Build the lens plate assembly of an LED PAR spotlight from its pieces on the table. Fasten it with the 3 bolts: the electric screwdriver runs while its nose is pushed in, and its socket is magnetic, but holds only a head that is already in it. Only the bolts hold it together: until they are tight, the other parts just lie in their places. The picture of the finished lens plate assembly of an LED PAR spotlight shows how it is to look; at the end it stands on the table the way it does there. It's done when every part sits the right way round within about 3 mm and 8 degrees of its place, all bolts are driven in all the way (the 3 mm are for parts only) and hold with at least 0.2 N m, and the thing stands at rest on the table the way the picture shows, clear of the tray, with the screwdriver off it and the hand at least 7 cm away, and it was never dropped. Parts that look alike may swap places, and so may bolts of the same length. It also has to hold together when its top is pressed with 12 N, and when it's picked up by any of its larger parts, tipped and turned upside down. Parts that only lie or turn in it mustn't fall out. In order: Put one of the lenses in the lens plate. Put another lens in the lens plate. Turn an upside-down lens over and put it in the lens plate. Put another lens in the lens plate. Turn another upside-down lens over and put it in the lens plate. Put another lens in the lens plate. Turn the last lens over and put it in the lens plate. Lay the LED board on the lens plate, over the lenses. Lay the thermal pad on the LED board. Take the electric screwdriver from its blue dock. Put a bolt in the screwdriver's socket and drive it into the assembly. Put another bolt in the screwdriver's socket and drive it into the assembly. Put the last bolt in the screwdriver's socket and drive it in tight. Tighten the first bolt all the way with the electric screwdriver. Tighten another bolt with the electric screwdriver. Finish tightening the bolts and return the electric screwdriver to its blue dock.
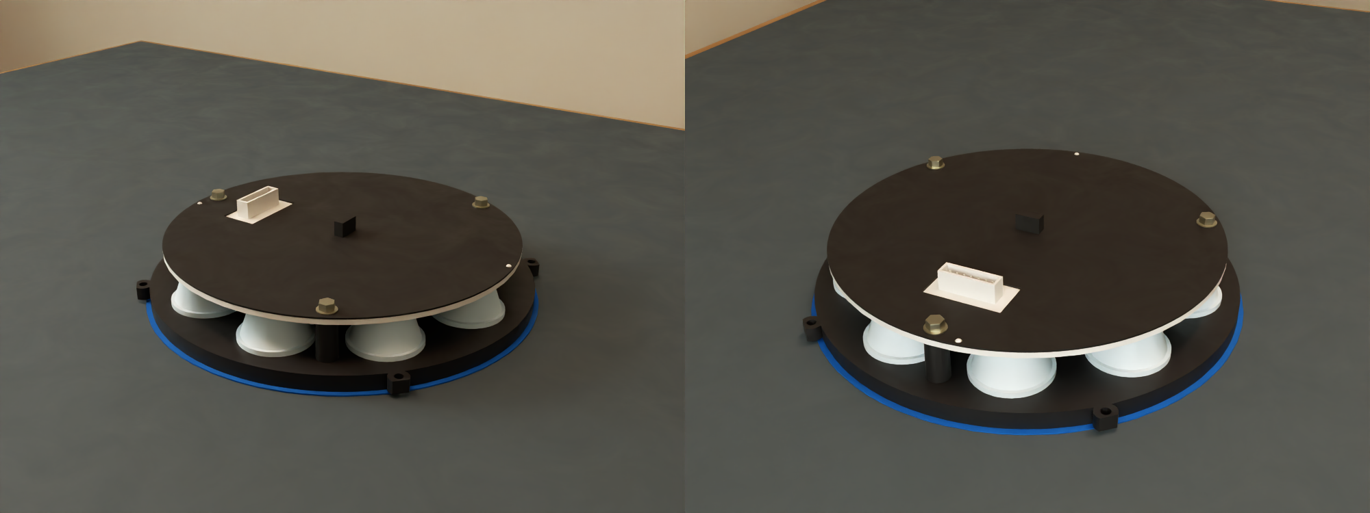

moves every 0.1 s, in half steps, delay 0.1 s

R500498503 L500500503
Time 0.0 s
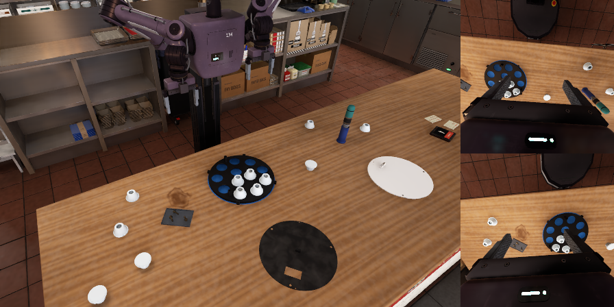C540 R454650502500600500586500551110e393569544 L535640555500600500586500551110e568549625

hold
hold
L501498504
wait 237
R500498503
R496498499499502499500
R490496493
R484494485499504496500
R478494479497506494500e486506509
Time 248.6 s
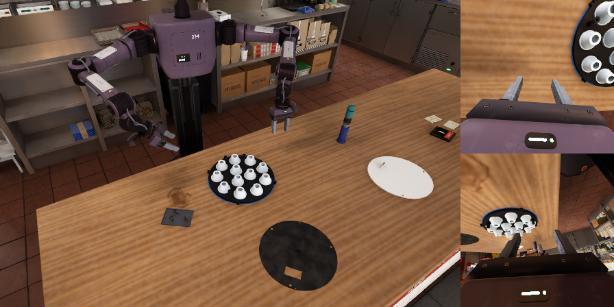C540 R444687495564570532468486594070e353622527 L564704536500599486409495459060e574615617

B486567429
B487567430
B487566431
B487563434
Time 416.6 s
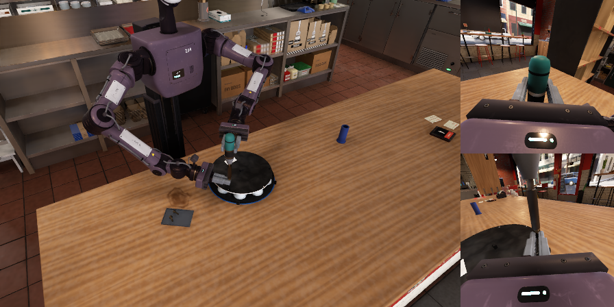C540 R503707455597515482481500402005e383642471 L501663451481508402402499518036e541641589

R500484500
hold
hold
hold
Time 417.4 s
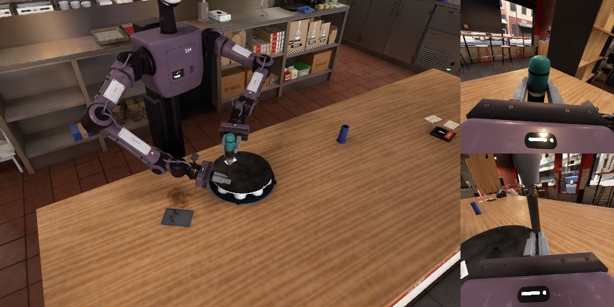C540 R503705454597517482482500402005e382641470 L501663451482507402402499518036e541641589

R499500504502500507500
R500500503501500504500
hold
hold
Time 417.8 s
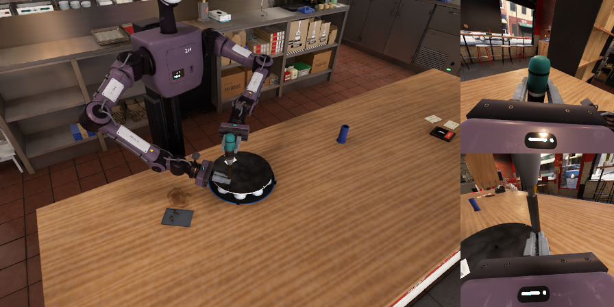C540 R503706455596522482482500402005e381639470 L501664451482508402402499518036e541641589

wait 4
R500498503501500501515
R500500503501500501511
R494502503500500500520
R485504505
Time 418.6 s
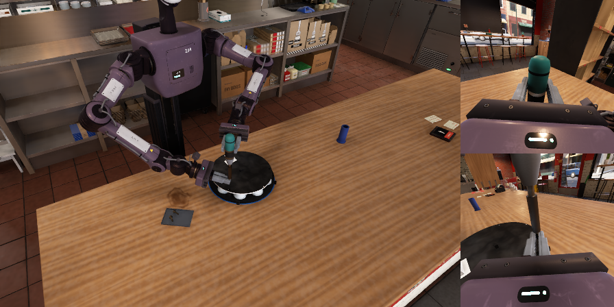C540 R503706455596523482482501402005e380639470 L501664451482508402402499518036e541641589

R470508508499500501527
R456510511
R455510512500500500534 L500498503
R466508512 L499510504
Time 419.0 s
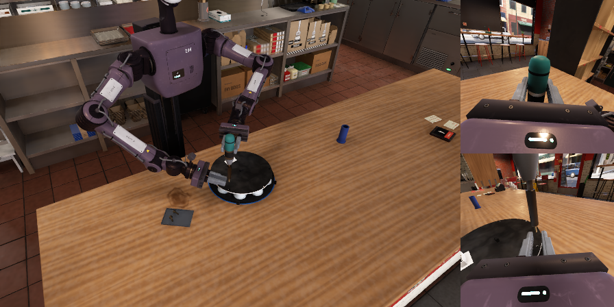C540 R497708455596523482482500402024e376639471 L501664451481509402402499519036e541641589

R479506507 L499526507
L499538507
L499540507
L500530506
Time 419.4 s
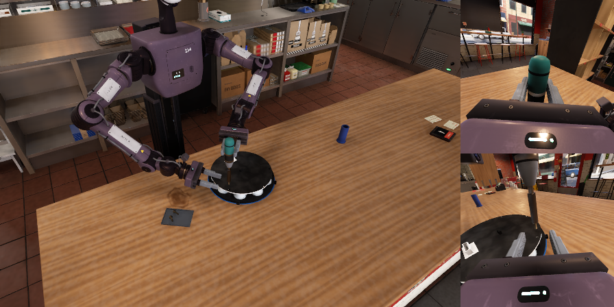C540 R492709457596523482482500402050e373639472 L501670452481509402402499519036e540644589

L501518504
L499506504
hold
hold
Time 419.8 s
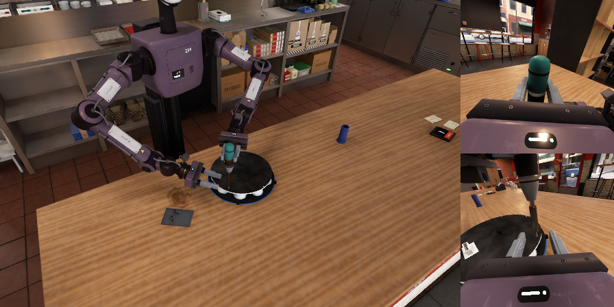C540 R492709457596523482482500402050e373639472 L501675452481508402402499518036e539647589

L500496503
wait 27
L501498501
L503502500
L501504501
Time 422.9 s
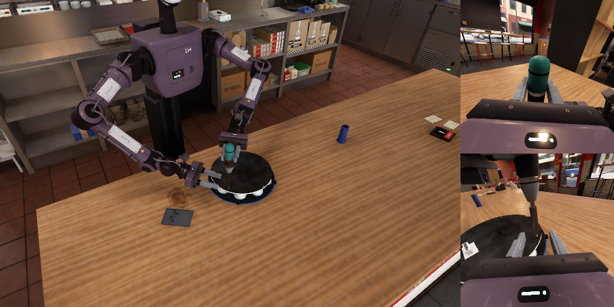C540 R492709457596523482482500402050e373639472 L501675452481508402402499519036e539647588

L500504503
L500502503
L500502503
hold
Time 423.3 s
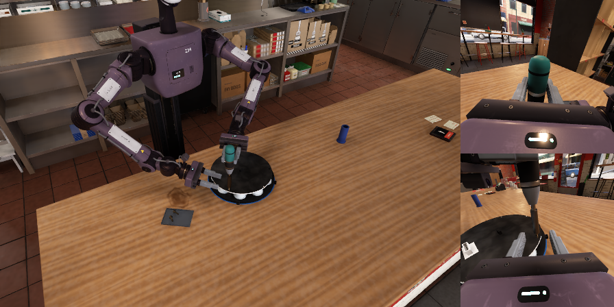C540 R492709457596523482482500402050e373639472 L501677451482508402402499518036e539648588

hold
hold
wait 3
L500500503
L500506503
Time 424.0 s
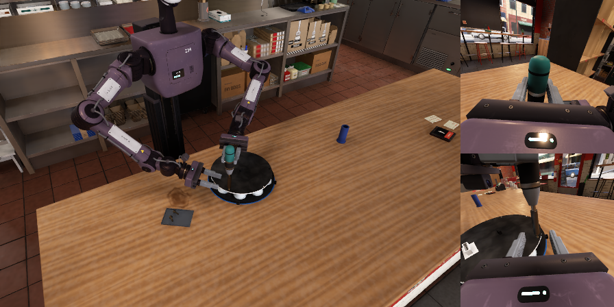C540 R492709457596523482482500402050e373639472 L501677451482508402402499518036e538648588

L499508504
L501506504
L501506504
L501506504
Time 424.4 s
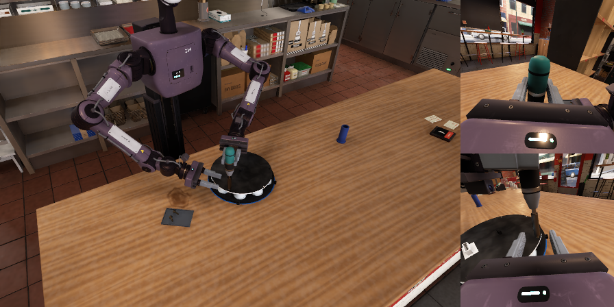C540 R492709457596523482482500402050e373639472 L501679451481508402402499519036e538649588

L499508504
L500510503
hold
hold
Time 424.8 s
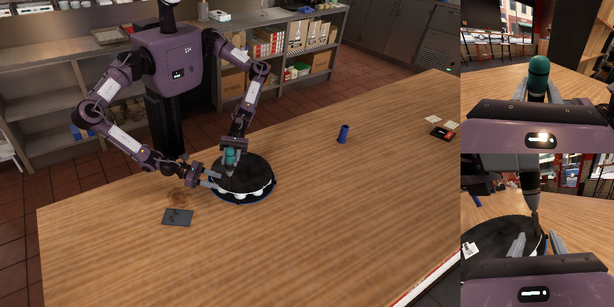C540 R492709457596523482482500402050e373639472 L501680451481508402402499519036e538649588

hold
L501508504
hold
L501510504
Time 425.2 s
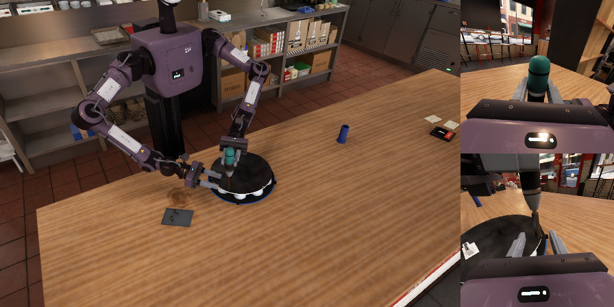C540 R492709457596523482482500402050e373639472 L501680451481507402402498519036e537650588

hold
hold
L501510504
L500508506
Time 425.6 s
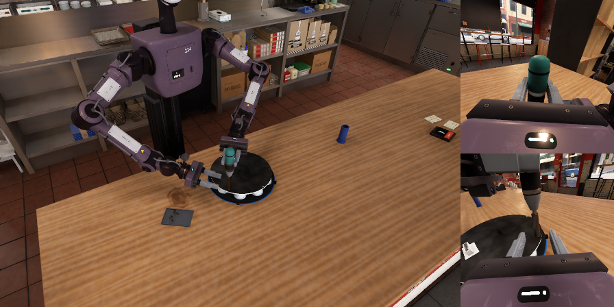C540 R492709457596523482482500402050e373639472 L501680451481507402402498518036e537650587

hold
hold
hold
L501510504
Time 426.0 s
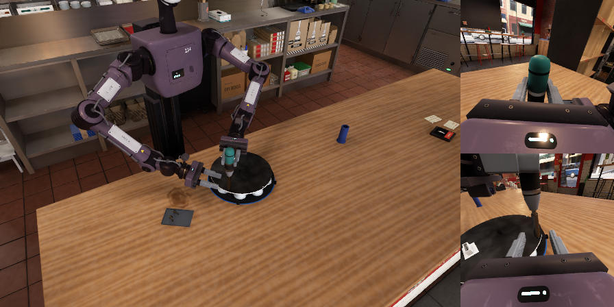C540 R492709457596523482482500402050e373639472 L501680451482507402402499518036e537650588

hold
hold
hold
hold
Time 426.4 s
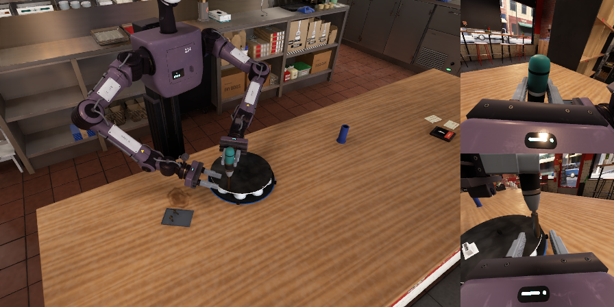C540 R492709457596523482482500402050e373639472 L501680451482507402402499518036e537650588

L501510504
hold
hold
hold
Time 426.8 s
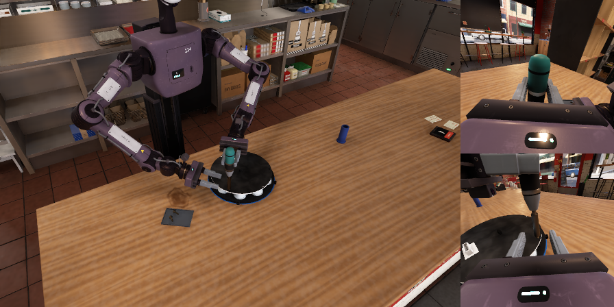C540 R492709457596523482482500402050e373639472 L501680451481507402402498518036e537650588

hold
hold
hold
hold
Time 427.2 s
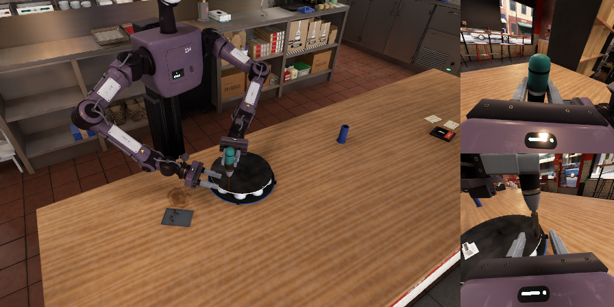C540 R492709457596523482482500402050e373639472 L501680451482507402402498518036e537650588

hold
hold
hold
hold
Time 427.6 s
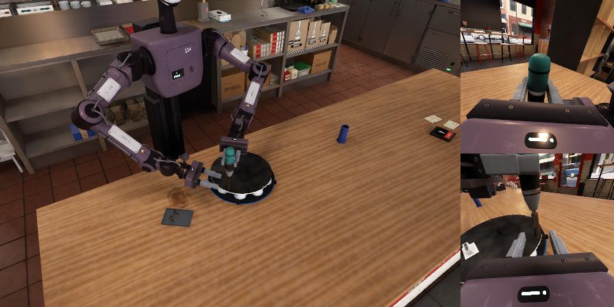C540 R492709457596523482482500402050e373639472 L501681451482507402402498518035e537650588

hold
hold
hold
hold
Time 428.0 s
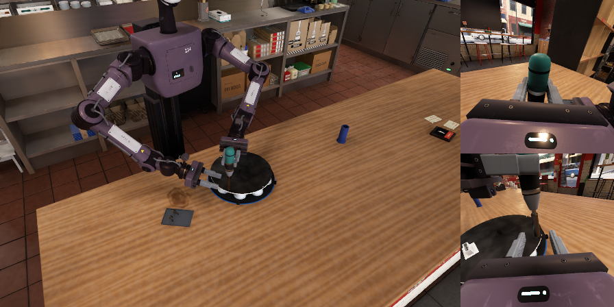C540 R492709457596523482482500402050e373639472 L501681451481507402402499518036e537650588

hold
hold
hold
hold
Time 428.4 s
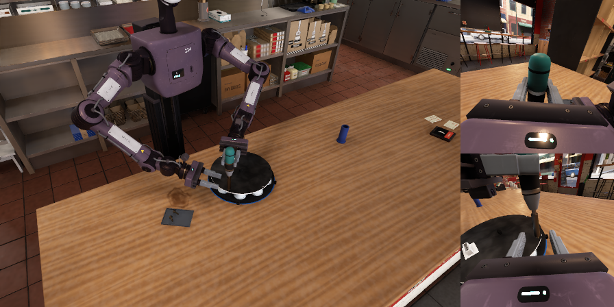C540 R492709457596523482482500402050e373639472 L501681451481507402402498519036e537650588

hold
hold
L501506504
hold
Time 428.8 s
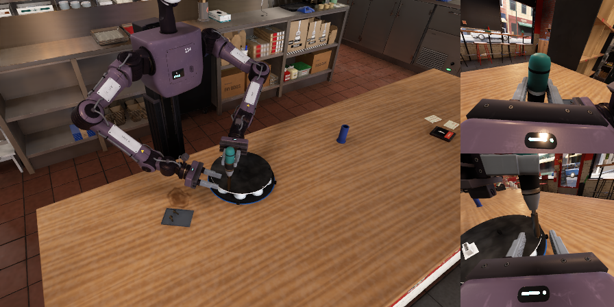C540 R492709457596523482482500402050e373639472 L501681451481507402402498519035e537650588

hold
hold
hold
hold
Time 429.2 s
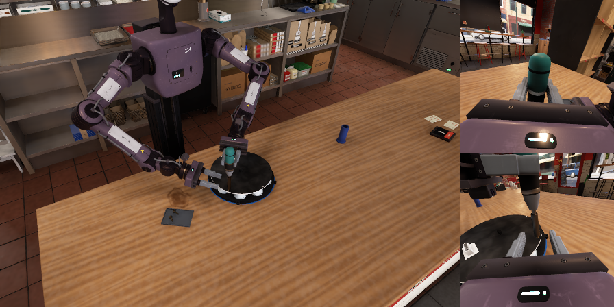C540 R492709457596523482482500402050e373639472 L501681451482507402402498518035e537650588

hold
hold
hold
hold
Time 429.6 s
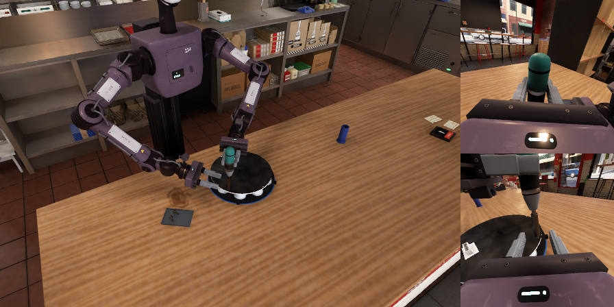C540 R492709457596523482482500402050e373639472 L501681451481507402402498519036e537650588

hold
hold
hold
hold
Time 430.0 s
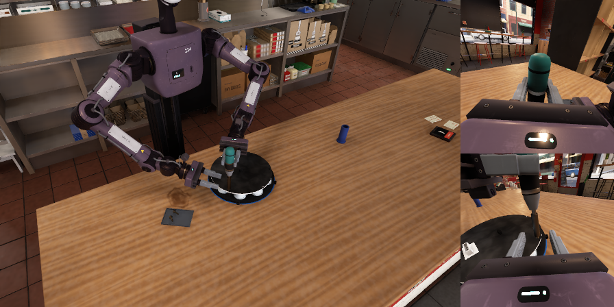C540 R492709457596523482482500402050e373639472 L501681451481507402402498519036e537650588

hold
hold
hold
hold
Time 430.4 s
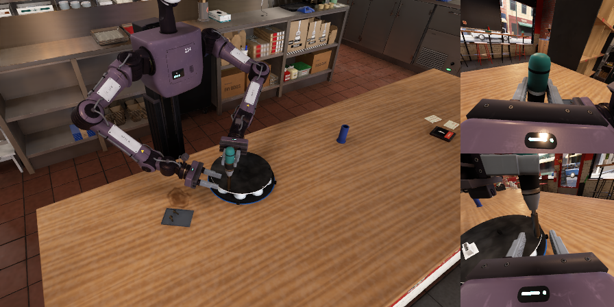C540 R492709457596523482482500402050e373639472 L501681451481507402402498518035e537650588

hold
hold
hold
hold
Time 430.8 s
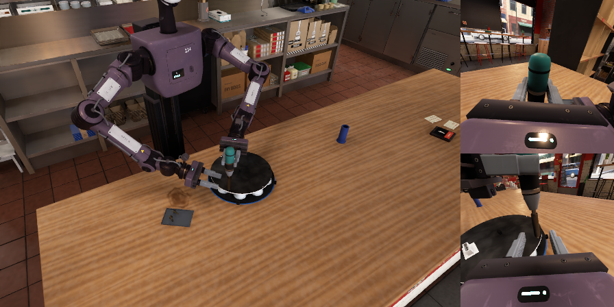C540 R492709457596523482482500402050e373639472 L501681451481507402402498519036e537650588

hold
hold
hold
hold
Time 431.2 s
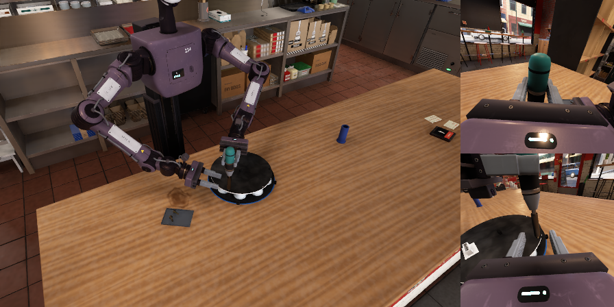C540 R492709457596523482482500402050e373639472 L501681451481507402402498519036e537650588

hold
hold
hold
hold
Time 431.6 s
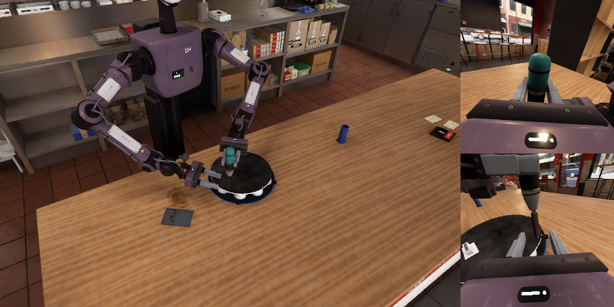C540 R492709457596523482482500402050e373639472 L501681451481507402402498519035e537650588

hold
hold
hold
hold
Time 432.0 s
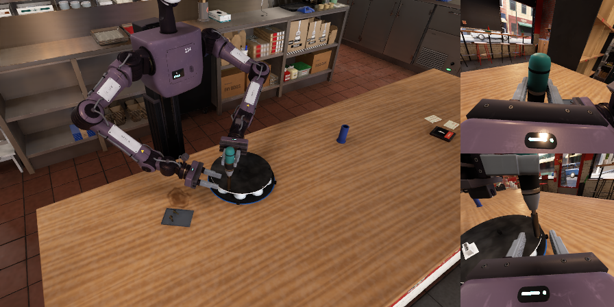C540 R492709457596523482482500402050e373639472 L501681451482507402402498518035e537650588

hold
hold
R499498501501502501503 L501502504
R494500497503504506500 L501496504
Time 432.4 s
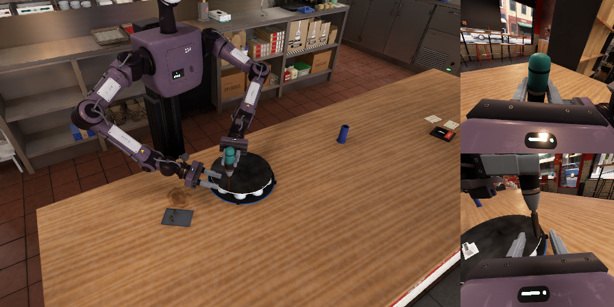C540 R492709457596523482482500402050e373639472 L501681451481507402402498519035e537650588

R490502490507508510496 L501488504
R484504485514512517500 L501478504501500499500
R477504481517516522490e484472499 L503462506e510476498
R476502479516518524500 L509448511500498500500
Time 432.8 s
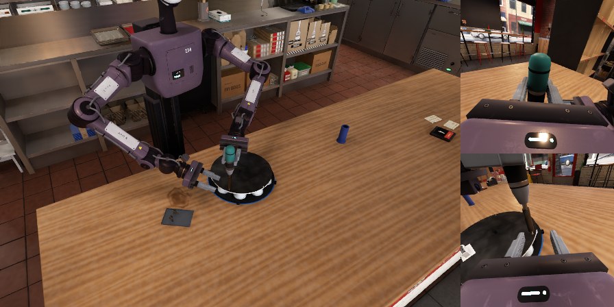C540 R489710453591534477474506404053e370636473 L501678451481509402402498519036e538649588

R474504478517518525493 L526444522500494500500
R474506478519518527500 L552448536499488499500
R474506478520518525497 L570460548499486499500
R474506478520518525500 L577466552499484501500
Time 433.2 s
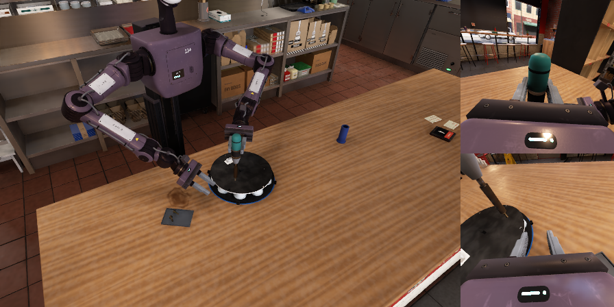C540 R483712448580553472459513410036e366630473 L509667457488509401401499512036e543642594

R474504478519518527497 L577466552499484501500
R471504478519518527500 L575464552500484500500
R473504479520518525496 L576464554500484500500e515474556
R473504479519518527500 L576466554499484499500
